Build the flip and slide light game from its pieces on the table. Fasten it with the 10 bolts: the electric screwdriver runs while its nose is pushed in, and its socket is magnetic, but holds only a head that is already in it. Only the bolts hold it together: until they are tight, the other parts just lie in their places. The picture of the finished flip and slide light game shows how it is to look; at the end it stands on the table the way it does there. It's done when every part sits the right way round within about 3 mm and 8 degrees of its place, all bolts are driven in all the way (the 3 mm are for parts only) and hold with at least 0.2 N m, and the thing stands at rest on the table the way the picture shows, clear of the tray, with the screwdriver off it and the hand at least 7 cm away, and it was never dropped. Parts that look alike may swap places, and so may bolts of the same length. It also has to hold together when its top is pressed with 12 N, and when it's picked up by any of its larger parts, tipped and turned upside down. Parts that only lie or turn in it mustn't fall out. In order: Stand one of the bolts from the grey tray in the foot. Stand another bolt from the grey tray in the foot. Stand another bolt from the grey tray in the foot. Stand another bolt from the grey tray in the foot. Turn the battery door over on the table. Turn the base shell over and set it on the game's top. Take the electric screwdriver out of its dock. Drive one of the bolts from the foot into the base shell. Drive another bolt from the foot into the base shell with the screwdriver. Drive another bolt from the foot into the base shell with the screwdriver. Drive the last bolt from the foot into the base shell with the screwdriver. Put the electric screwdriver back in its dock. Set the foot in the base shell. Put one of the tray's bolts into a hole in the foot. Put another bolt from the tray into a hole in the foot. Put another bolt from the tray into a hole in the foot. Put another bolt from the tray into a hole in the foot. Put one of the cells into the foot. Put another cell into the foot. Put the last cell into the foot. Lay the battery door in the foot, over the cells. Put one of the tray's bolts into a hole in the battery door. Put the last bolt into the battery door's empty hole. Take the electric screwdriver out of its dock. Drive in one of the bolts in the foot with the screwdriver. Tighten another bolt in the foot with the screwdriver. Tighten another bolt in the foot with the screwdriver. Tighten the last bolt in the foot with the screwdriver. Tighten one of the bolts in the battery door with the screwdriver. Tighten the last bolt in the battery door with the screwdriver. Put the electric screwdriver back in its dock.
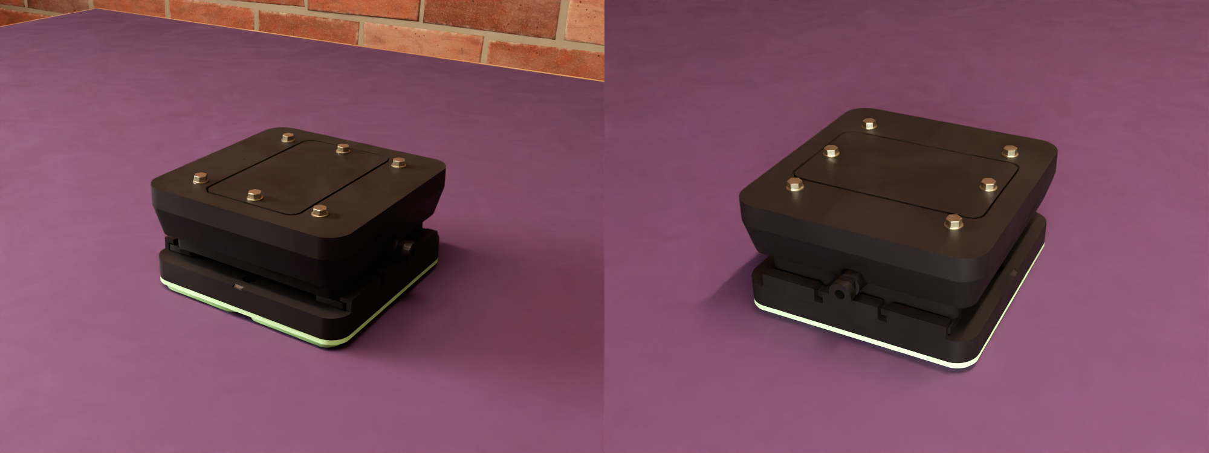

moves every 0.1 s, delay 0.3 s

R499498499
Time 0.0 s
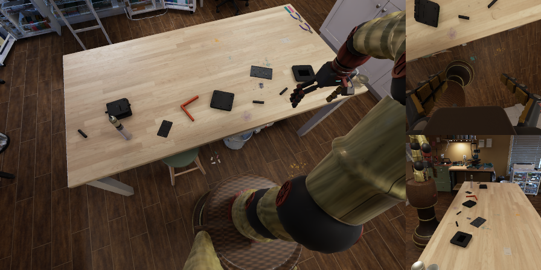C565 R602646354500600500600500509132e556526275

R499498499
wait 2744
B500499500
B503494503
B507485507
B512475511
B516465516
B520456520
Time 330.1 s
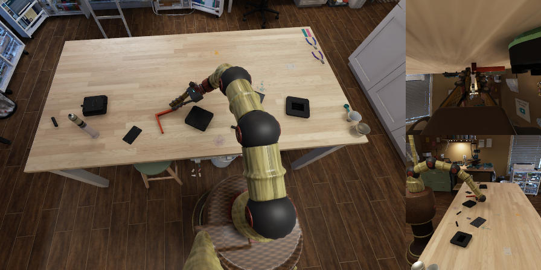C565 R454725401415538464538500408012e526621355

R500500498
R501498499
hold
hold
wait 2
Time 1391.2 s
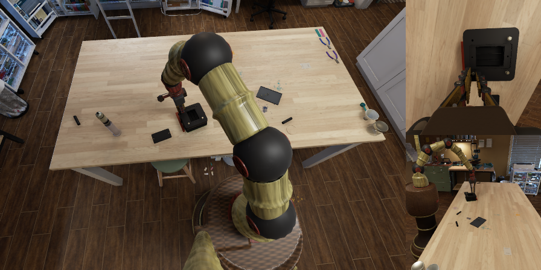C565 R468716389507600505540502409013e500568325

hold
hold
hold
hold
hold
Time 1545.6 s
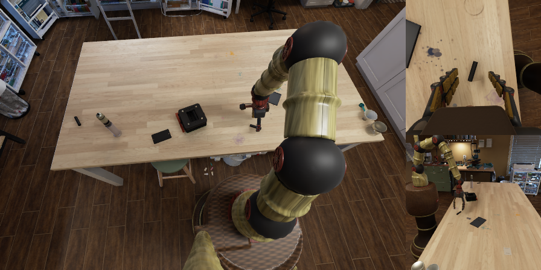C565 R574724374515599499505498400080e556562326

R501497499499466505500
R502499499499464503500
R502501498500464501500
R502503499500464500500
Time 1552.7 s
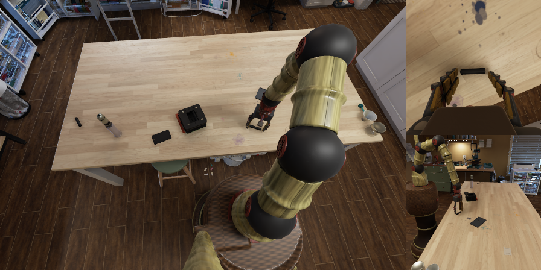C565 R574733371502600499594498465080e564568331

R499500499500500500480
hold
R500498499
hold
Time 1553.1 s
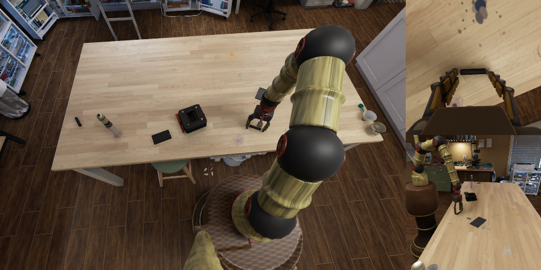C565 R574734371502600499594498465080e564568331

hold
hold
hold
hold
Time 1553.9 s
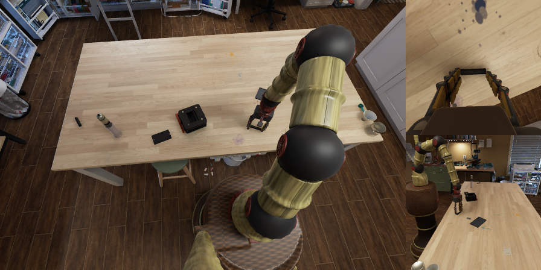C565 R574734371502600499594498465067e564568331

hold
hold
hold
hold
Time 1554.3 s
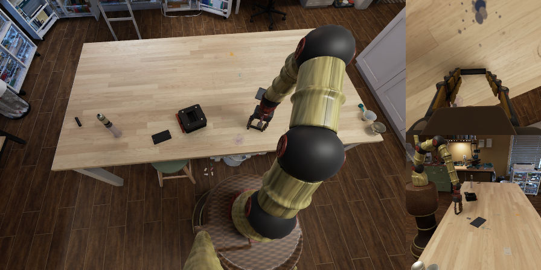C565 R574734371502600500594498465066e564568331

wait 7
R500497500
R500493500
R499485500500499500500
R495474500500496500500
R487465501499492500500
R475461503500484500500
R463464504499475500500
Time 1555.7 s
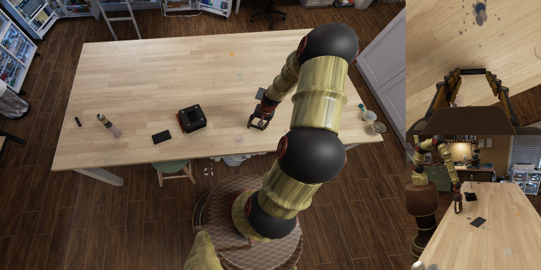C565 R574729371501600500594499467066e562564328

R455471505500468500500
R451479506499465501500
R448486507499464501500
R447491507500463501500
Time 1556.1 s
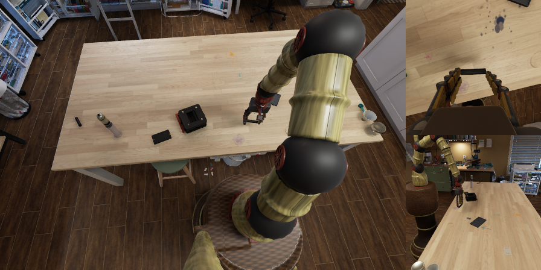C565 R561715373502600500600498498066e553554322

R446496505500462501500
R446498504500462501500
R446498505500462501500
R447497505500462501500
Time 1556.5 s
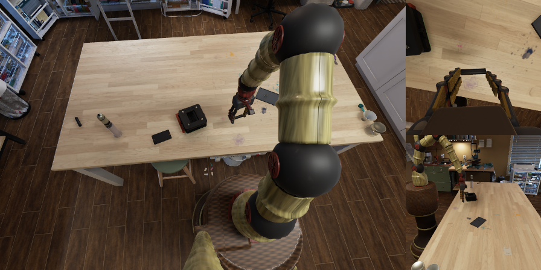C565 R542711375502600500591498542066e544552321

R448498505500462502500
R448499505500462502500
R448499506500463501500
R447498507500463501500
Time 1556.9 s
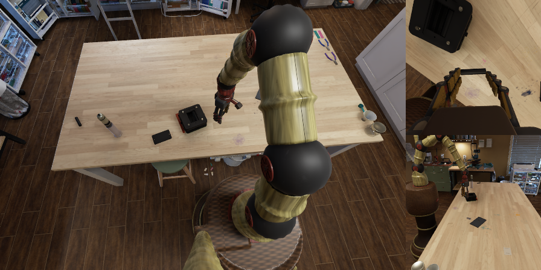C565 R518711378502600501550499587066e529553321

R447500506500462501500
R449502505500464501500
R455503504500468501500
R464503503500474501500
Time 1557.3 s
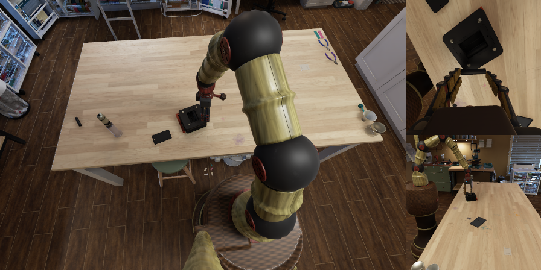C565 R497711381501600500499500600066e518557322

R480504502500485501500
R494504500500494501500
R501503500
R501502499501499501500
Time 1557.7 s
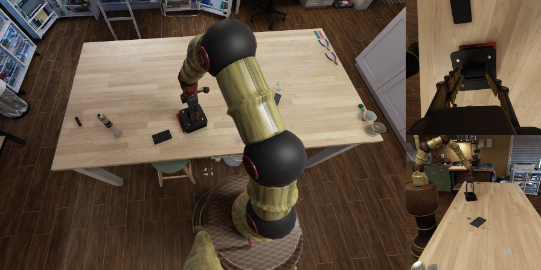C565 R482713383501600500463500593066e510561323

R500502499
R500502499
R500500500
hold
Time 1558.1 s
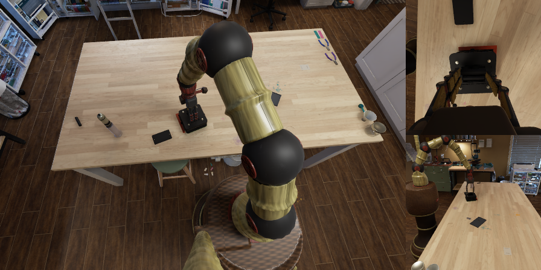C565 R481715383500600501461499592066e509562324

hold
hold
hold
hold
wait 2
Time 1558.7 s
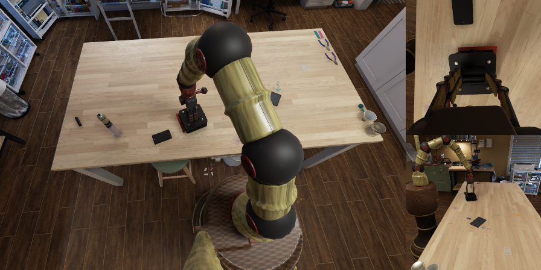C565 R481715383500600501461499592066e509562324

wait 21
R501500499
R501501499
R502502498
R502502498
R502503498
R501502499
R501502499
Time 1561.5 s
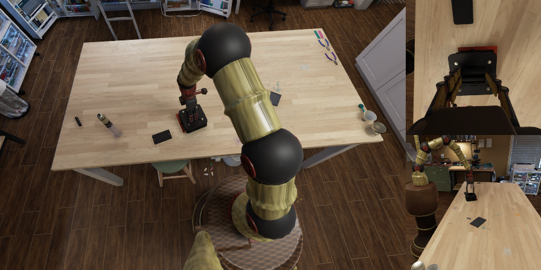C565 R481716383500600501461499592066e509563324

R501502499
R501503499
R501503500
hold
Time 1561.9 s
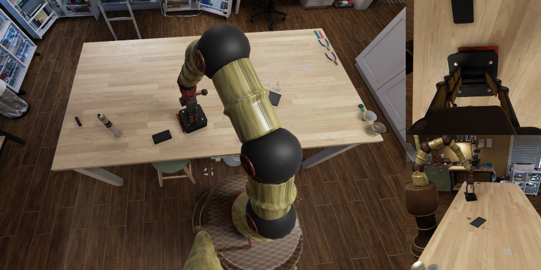C565 R481718382500600501461499592066e509564325

R501500499
R501500499
R501501498
hold
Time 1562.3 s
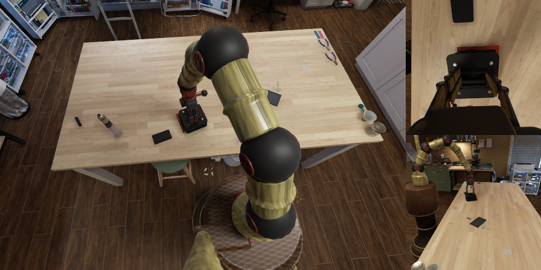C565 R481720383500600501461499592066e508565326

R501498499
hold
hold
hold
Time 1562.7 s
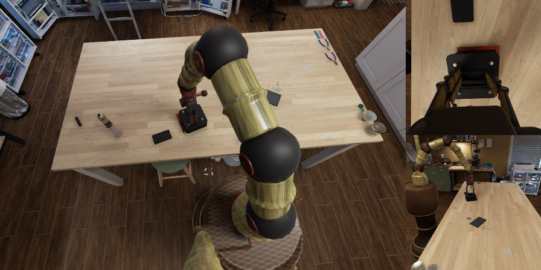C565 R481720383500600501461500592066e508565326

hold
hold
hold
hold
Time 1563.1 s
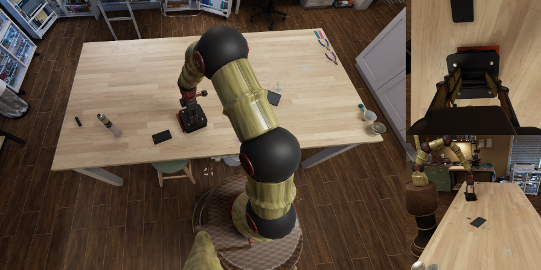C565 R481720383500600501461499592066e508565326

hold
hold
hold
hold
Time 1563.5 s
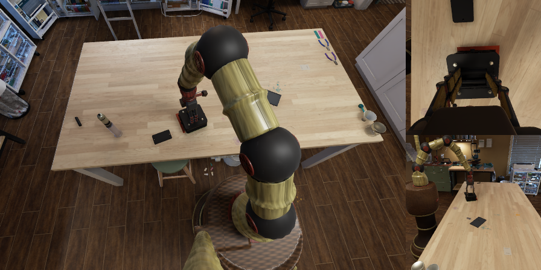C565 R481720383500600501461499592066e508565326

hold
hold
hold
hold
hold
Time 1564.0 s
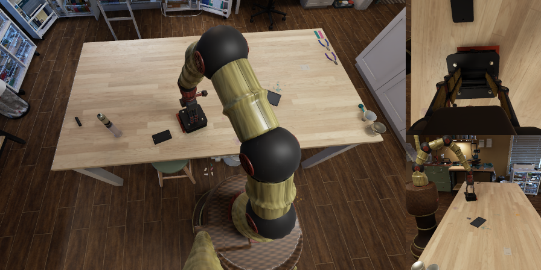C565 R481720383500600501461499592066e508565326

hold
hold
hold
hold
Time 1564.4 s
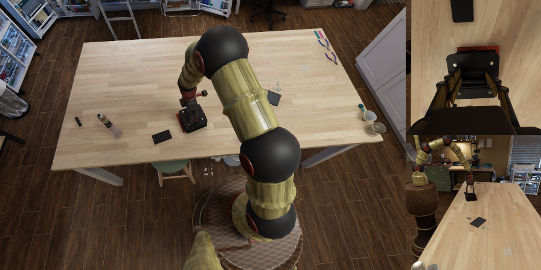C565 R481720383500600501461499592066e508565326

hold
hold
hold
hold
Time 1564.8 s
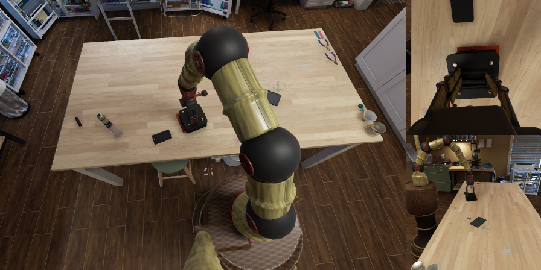C565 R481720383500600501461499592066e508565326

R501498499500500500514
R501498499500500500508
hold
hold
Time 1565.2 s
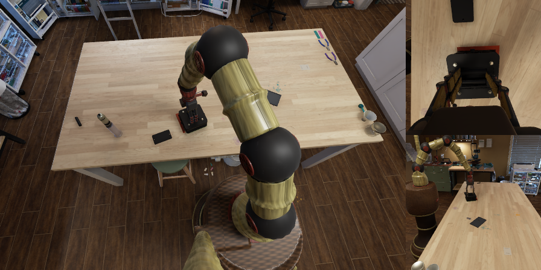C565 R481720383500600501461499592066e508565326

hold
hold
hold
hold
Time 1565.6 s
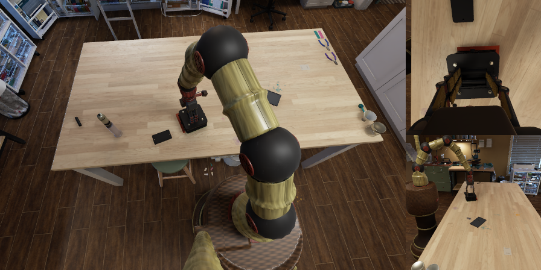C565 R481720382500600501461499592074e508565326

hold
hold
hold
hold
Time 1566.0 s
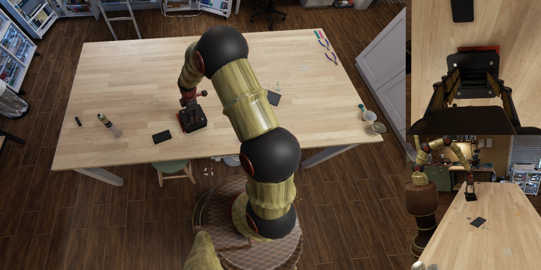C565 R481720382500600501461499592074e508565326

hold
hold
hold
hold
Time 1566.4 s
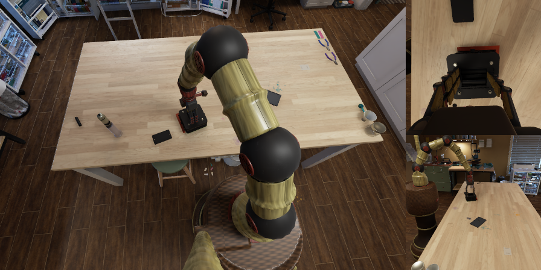C565 R481720383500600501461499592074e508565326

hold
hold
hold
hold
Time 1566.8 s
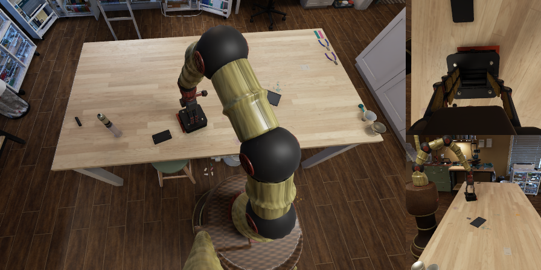C565 R481720383500600501461499592074e508565326

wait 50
R501493500
R501486500
R501473499
R500462498
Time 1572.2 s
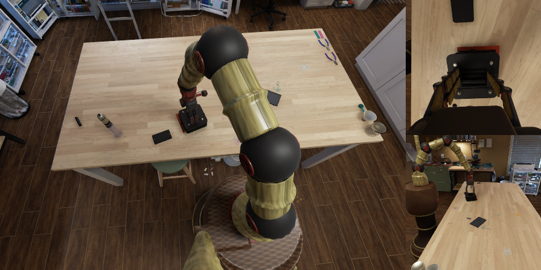C565 R481720383500600501461499592074e508565326

R498452498
R497447498
R495444500
R492442501500499500500
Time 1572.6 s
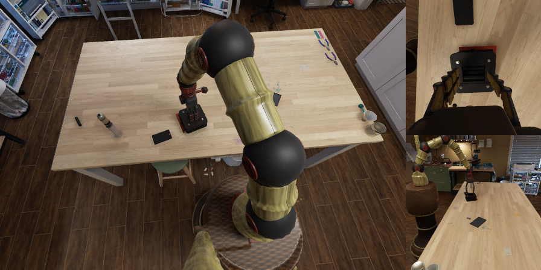C565 R481708382500600501461499592074e511556319

R491443500
R489443500499498500506
R484446501499498500500
R476449503499498500500
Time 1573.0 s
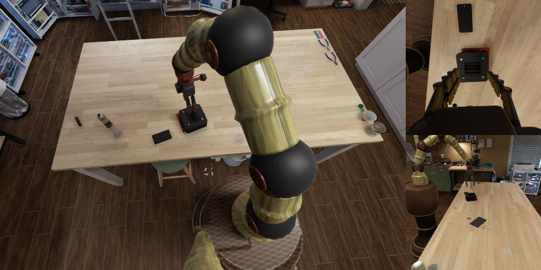C565 R478686383500600502460498592074e514545310

R466456504499497500500
R458465503499496500500
R450480504500495500500
R446491506500495500500
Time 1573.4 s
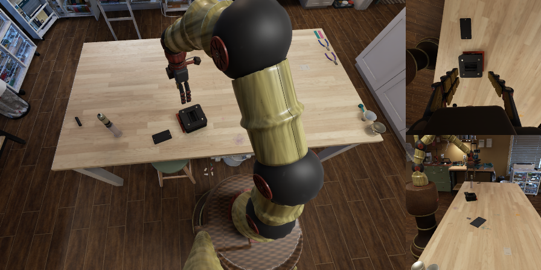C565 R470665384500600501458499591080e514540304

R444498506500495500500
R445499507500495501500
R446499505500495501500
R446497505501495501500
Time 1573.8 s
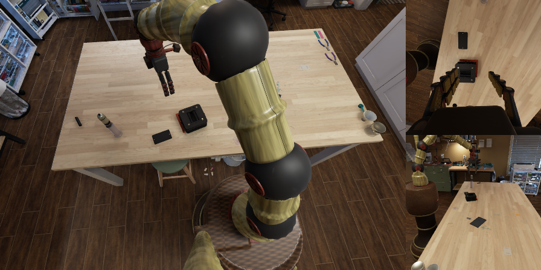C565 R450657386501600501452500588080e503546308

R445497504501495501500
R445498505500495501500
R450499505500495501500
R457499505501496501500
